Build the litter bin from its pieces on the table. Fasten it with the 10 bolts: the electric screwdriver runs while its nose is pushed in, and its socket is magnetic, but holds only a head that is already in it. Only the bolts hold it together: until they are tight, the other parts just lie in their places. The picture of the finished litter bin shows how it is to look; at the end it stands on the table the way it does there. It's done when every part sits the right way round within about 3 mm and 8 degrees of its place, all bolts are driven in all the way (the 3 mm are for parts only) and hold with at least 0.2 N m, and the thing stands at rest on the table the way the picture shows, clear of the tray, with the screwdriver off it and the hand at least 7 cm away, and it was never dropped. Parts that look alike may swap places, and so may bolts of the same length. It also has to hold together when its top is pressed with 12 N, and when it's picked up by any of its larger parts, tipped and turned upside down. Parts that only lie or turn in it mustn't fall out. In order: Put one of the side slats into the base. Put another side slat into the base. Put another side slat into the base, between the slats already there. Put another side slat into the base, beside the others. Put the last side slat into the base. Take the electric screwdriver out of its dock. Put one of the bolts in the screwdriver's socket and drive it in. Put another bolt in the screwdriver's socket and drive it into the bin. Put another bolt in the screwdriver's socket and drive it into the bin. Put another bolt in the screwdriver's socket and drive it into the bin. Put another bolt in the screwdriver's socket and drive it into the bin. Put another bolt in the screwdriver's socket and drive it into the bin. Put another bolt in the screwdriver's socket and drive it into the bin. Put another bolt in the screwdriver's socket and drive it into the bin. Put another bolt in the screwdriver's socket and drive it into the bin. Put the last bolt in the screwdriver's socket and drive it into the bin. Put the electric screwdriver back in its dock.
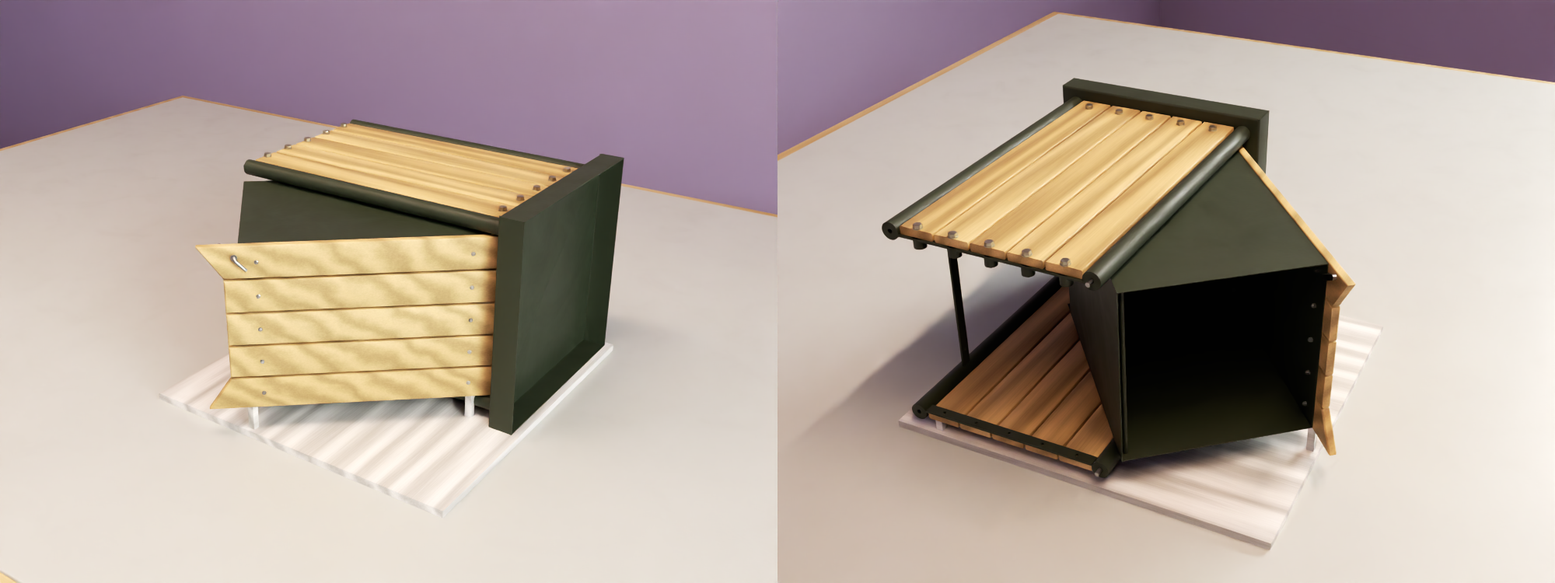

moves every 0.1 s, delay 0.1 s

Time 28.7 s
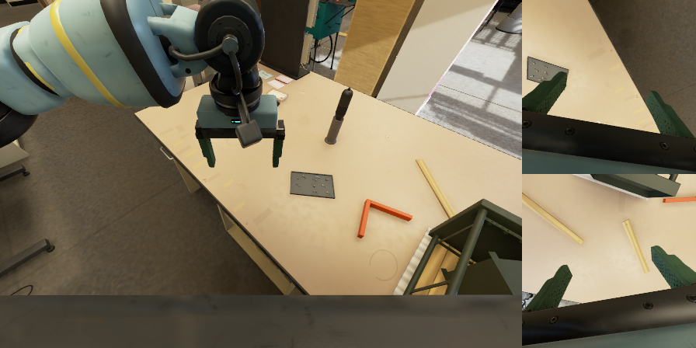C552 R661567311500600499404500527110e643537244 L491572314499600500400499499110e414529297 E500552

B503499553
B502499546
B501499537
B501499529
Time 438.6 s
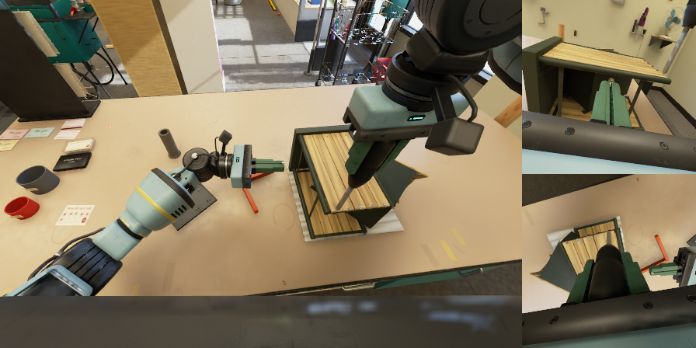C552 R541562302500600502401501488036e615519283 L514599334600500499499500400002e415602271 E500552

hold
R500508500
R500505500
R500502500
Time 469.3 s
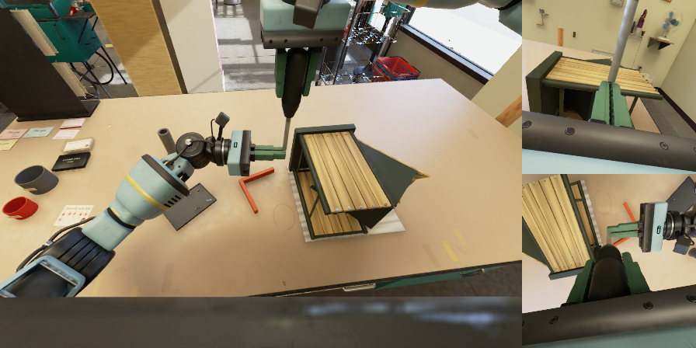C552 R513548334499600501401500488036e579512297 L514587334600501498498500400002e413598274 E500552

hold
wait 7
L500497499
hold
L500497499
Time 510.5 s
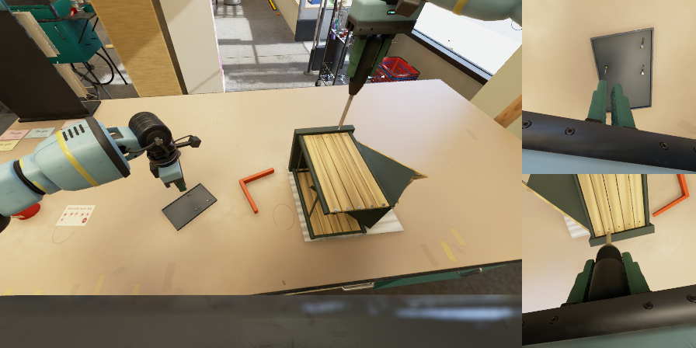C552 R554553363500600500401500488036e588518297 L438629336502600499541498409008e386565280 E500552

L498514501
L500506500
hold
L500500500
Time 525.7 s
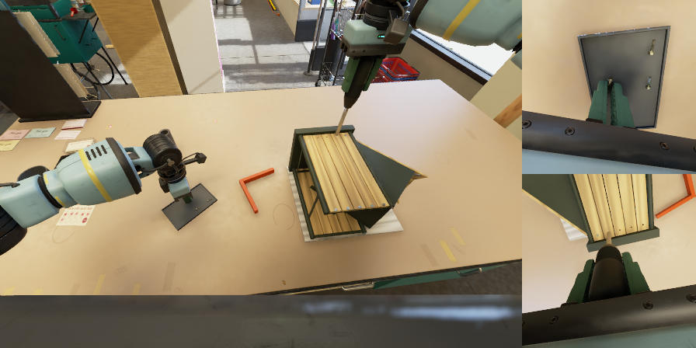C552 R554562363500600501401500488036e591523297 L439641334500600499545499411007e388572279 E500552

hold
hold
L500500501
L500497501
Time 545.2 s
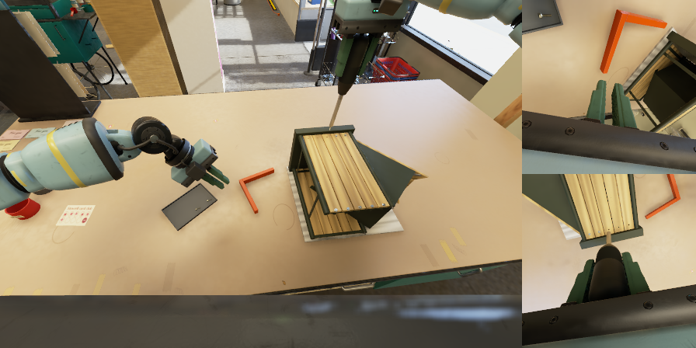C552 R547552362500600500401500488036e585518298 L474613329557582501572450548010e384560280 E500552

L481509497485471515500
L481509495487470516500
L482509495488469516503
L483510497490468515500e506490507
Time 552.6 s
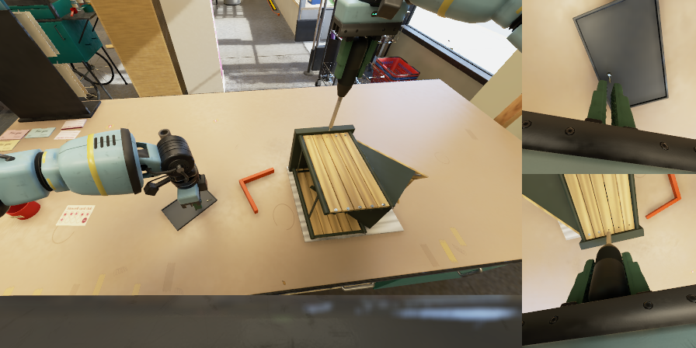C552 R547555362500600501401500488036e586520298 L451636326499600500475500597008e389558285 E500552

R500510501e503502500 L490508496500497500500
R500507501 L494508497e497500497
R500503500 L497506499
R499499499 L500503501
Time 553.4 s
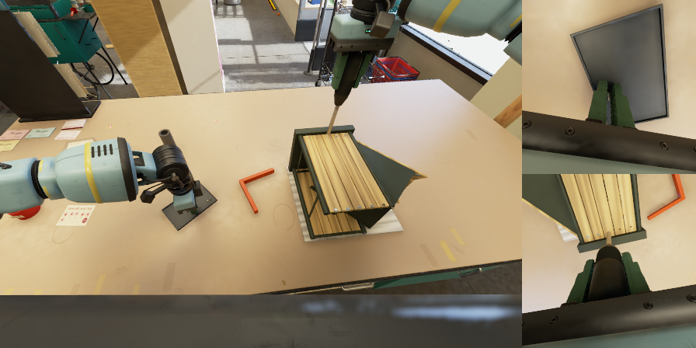C552 R547560362500600501401500488036e587521298 L448641325500600500472500596006e388560284 E500552

R501500501 L499499501
R500500501 L496499502
R498500500 L494499502
L494499502
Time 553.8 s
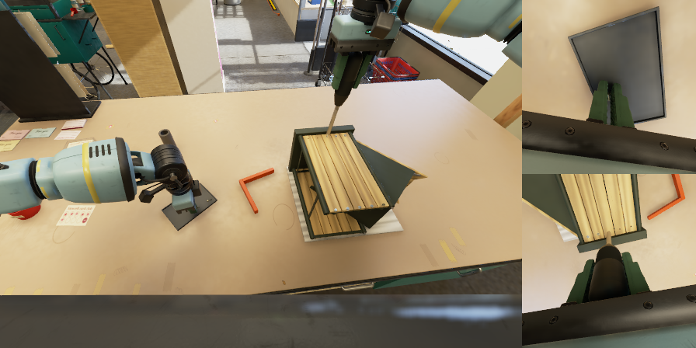C552 R547560362500600500401500488036e587521298 L446641325499600500472499596006e387559283 E500552

L496499502
R501499499 L499500501500500500505
R502499499
R502499501 L500500500
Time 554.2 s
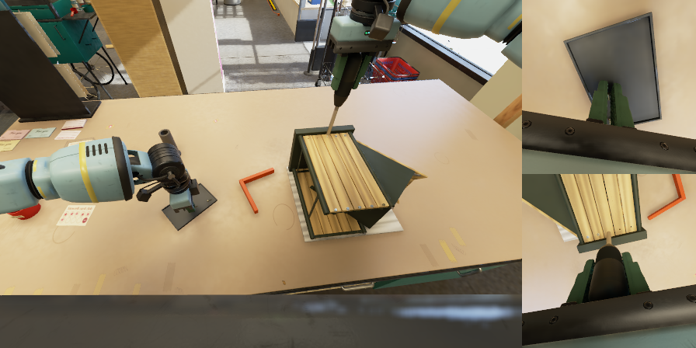C552 R547560362500600501401500488036e588521298 L445641326500600500472499596011e386559283 E500552

R501500502 L500497500
L501493500
R499500500 L506490502
R499500499 L512488505
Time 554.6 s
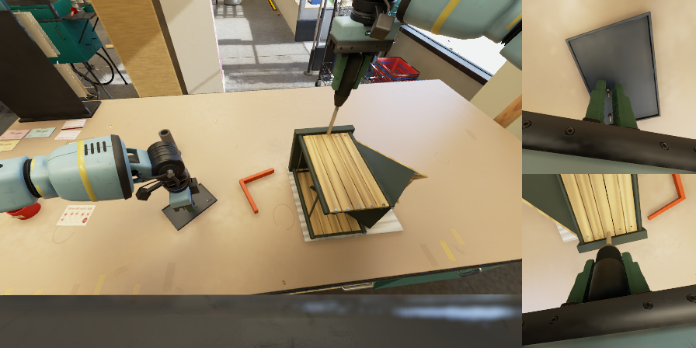C552 R548561362500600500401500488036e587521298 L446639326500600501472499596011e386559283 E500552

R499500499 L513490506499500500503
R500500499501500500500 L510493505
L505496502500500500494
L502498500
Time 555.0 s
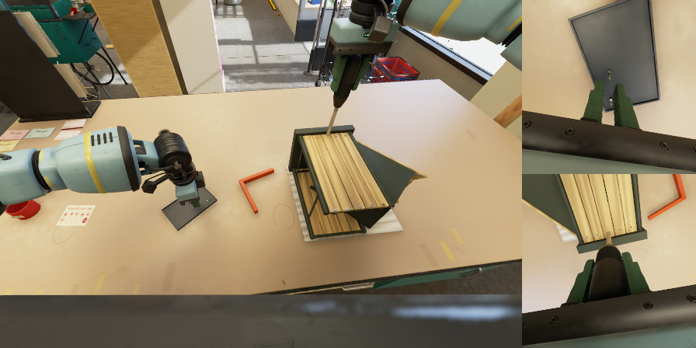C552 R547561362500600501401500488036e588521298 L450635328500600500472500596009e390557286 E500552

hold
hold
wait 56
R500500500 L499503499500498500500
R501501501 L498508498500494500500
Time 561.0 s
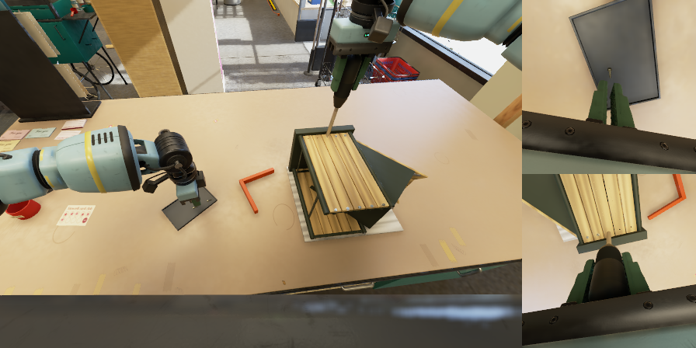C552 R547561362500600501401500488036e588521298 L451635328500600500472500596007e390557286 E500552

R501503501 L498511498500493500500
R500504501 L498511499500493500500e499515496
R500506501 L499510499500495500500
L499509500e500511497
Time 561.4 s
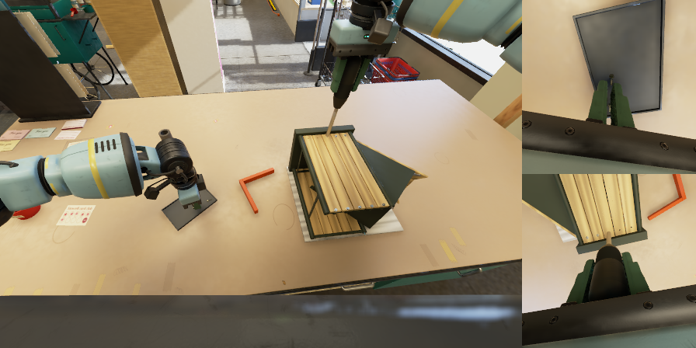C552 R547562362500600501401500488036e588522298 L450639327500600500462500593007e390561285 E500552

L500504502
R501504500
L500500500500500500493
L500500500
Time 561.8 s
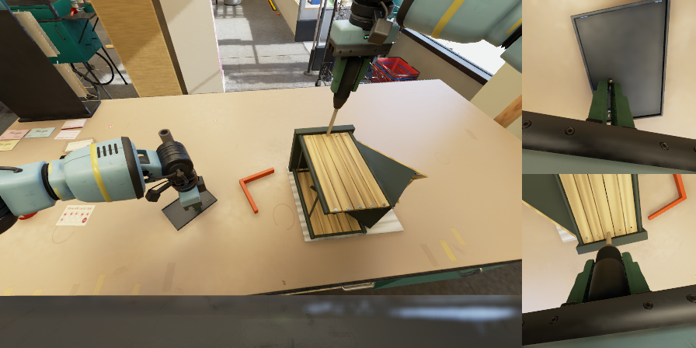C552 R547562362500600501401500488036e588522298 L450641328500600500461500592005e390564284 E500552

R500504501
hold
L500497501
L501490501
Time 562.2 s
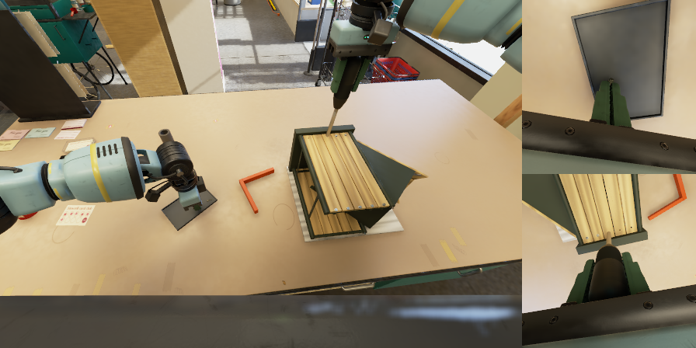C552 R547562362500600501401500488036e588522298 L450640327500600500461500592002e390563284 E500552

L503482501e499497499
L506475502e500502499
L509476503500507497500
L512483502501520492500
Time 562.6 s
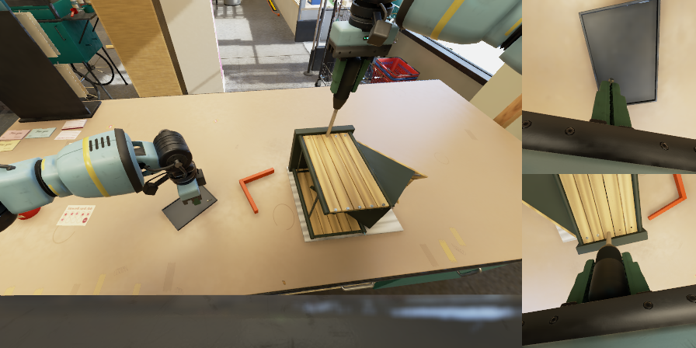C552 R547562362500600501401500488036e588522298 L451632328500600500463500593002e389563284 E500552

R501503501 L513487502503528487500
L515491501504531486500
R501504500 L517491501505532486500
L518491501507532486500
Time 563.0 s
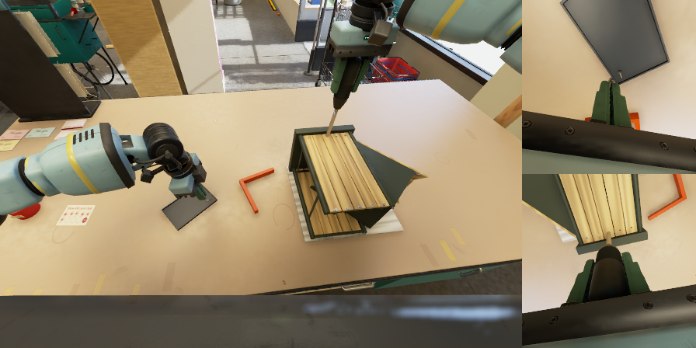C552 R547562362500600501401500488036e589522298 L459626328521598500510497599002e386563282 E500552

L517491502509531485500
R500504501 L518491503511531485500
L519491503513530485500
R500505501 L519491503514529486500
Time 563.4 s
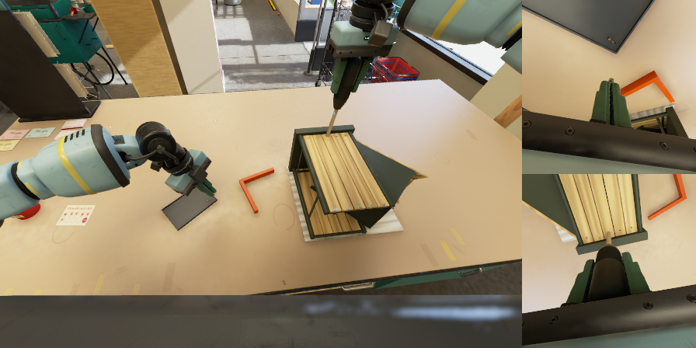C552 R547562362500600501401500488036e589522298 L466622329540591500547479586002e385564280 E500552

L518491502516529486500
L519491502517528485500
L518492502519527485500
L518491503520526485500
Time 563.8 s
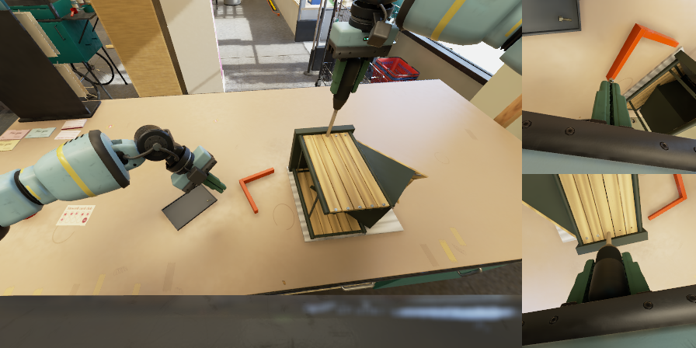C552 R547563362500600501401500488036e588522298 L473618330560580500569449551002e385568278 E500552

L518490504522524485500
L518490504523523485500
R500504501 L518491503524522486500
L518490502526520486500
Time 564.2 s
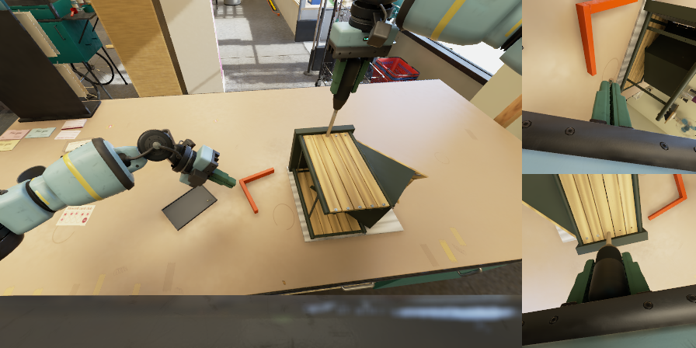C552 R547563362500600501401500488036e588522298 L481614331576565500565424503002e386574276 E500552

L518490502527519485500
R501504501 L518490502527518485500
L518489503528516485500
L518489503530514485500
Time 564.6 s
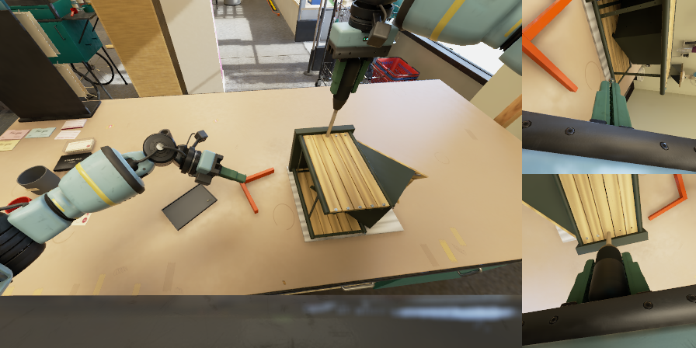C552 R547563362500600501401500488036e588522298 L489610332588547499542421455002e390582274 E500552

L518489502530512485500
R500505501 L517489502531511485500
L516490502532509486500
L516491502532507486500
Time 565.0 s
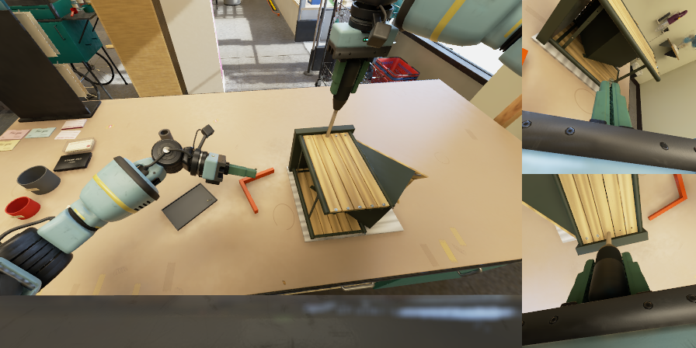C552 R547563362500600501401500488036e588523298 L496605333596526499514445418002e397592272 E500552

L516490501532506485500
R500504501 L516490500532505485500
L520491500527502488500
R499504501 L527493501518501492500
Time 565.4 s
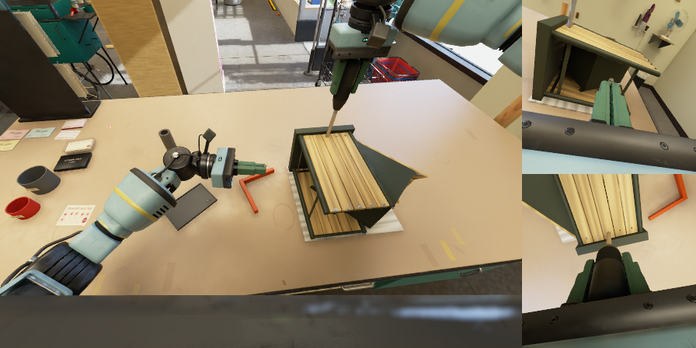C552 R547563362500600501401500488036e588523298 L503601333600505499500488401002e407601269 E500552

L528495502509500496500
R500504501 L522498501
L513500500
L505500500500500500500
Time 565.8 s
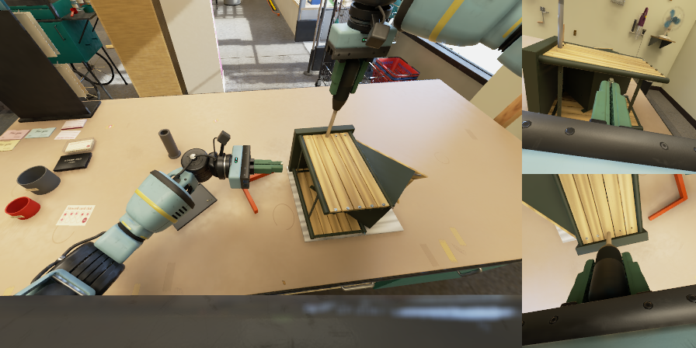C552 R547563362500600501401500488036e588523298 L514599334600500499499500400002e416604270 E500552

R500505501
hold
hold
hold
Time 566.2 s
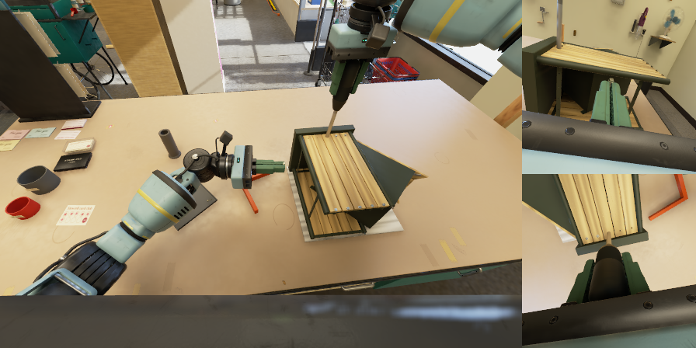C552 R547563362500600501401500488036e588523298 L514599334600500499499500400002e417604270 E500552

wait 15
R500502501
R500498501
R500495501
R500493501
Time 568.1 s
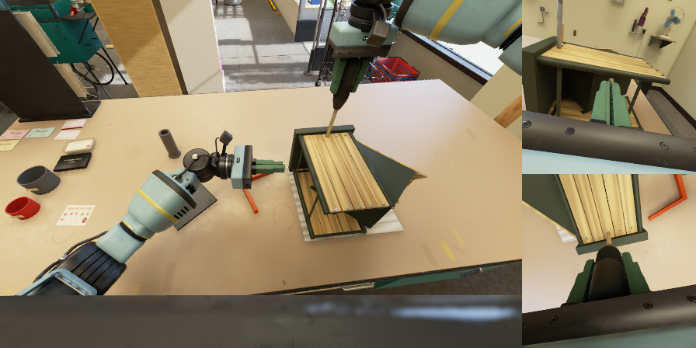C552 R547563362500600500401500488036e588522298 L514599334600500499499500400002e417604270 E500552

R500485501
R499477500
R492477493
R482480485
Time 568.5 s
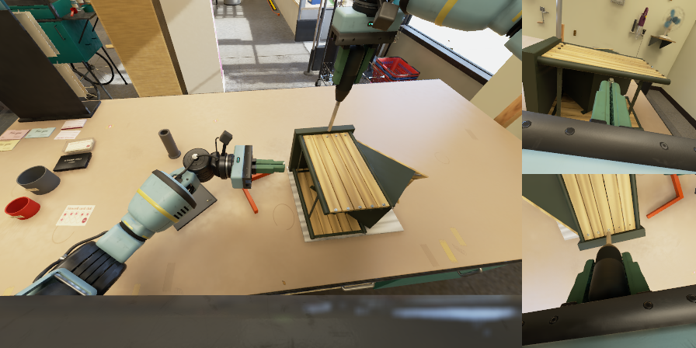C552 R547556362500600501401500488036e586520298 L514599334600500499499500400002e417604270 E500552

R472486478
R466492473
R462495470
R461497469e493494500
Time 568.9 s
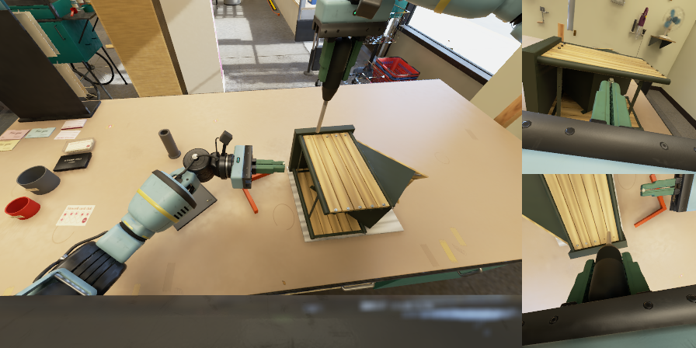C552 R534551352500600501401500488036e586517297 L514599334600500499499500400002e417604270 E500552

R462498469
R463497471
R470499477
R480499484
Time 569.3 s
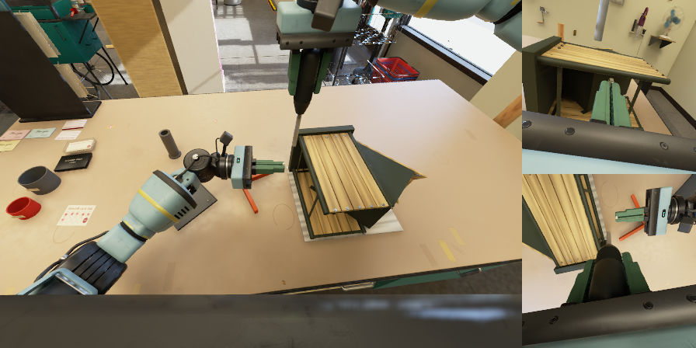C552 R518551339500600501401500488036e581516298 L514600334600500499499500400002e417604270 E500552

R490499491
hold
hold
hold
hold
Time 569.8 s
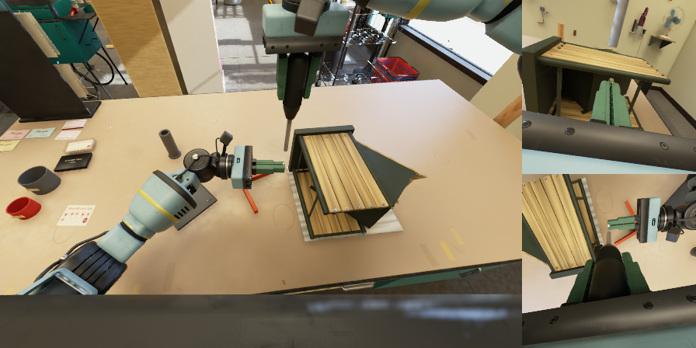C552 R514551336500600501401500488036e579515298 L514600334600500499499500400002e417604270 E500552

hold
hold
hold
hold
hold
hold
hold
hold
hold
hold
hold
hold
hold
hold
hold
hold
hold
hold
hold
hold
hold
hold
hold
hold
hold
L500500500
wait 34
L500498501500500500508
L501493502
L501488503
L500484503
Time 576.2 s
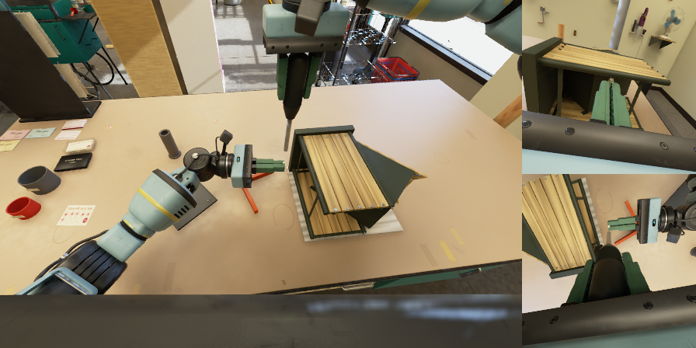C552 R514551336500600501401500488036e579515298 L515598335600500499499500400002e417603271 E500552

L499483503
L500486503
L500489502
L500491500
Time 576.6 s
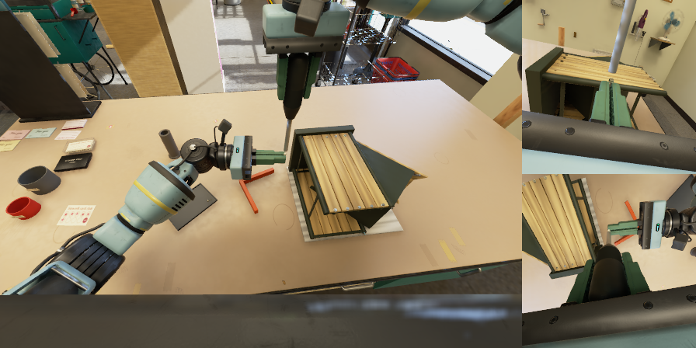C552 R514551336500600501401500488036e579515298 L514592336600500499499500400002e417601273 E500552

L500493500
L500493500
L501493500500500499508
L501494500
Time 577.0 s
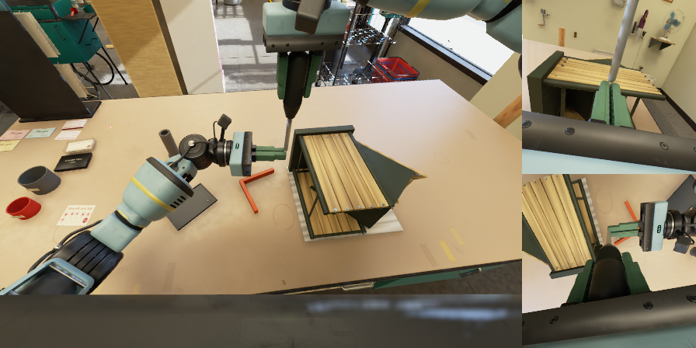C552 R514550336500600501401500488036e579515298 L514589336600501499499500400002e416600274 E500552

L500496500
hold
L500496500
hold
